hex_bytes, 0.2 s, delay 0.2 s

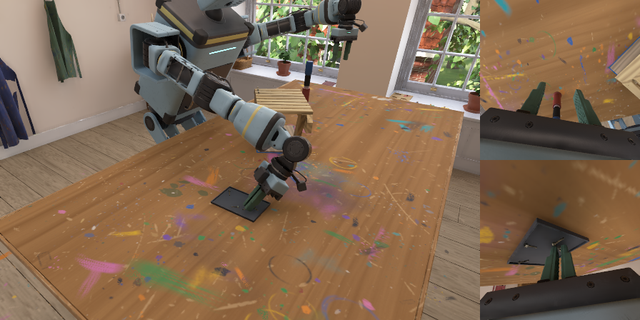R 36 544 685, -59 79 -16, 25 0 -97, 6. L 453 282 1411, 0 100 -1, -91 0 -42, 52. Base. Camera 563, 1 50 86, 100 -2 0

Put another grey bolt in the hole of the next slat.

79967E74088D8626DEFF9800800800800800800870800800800
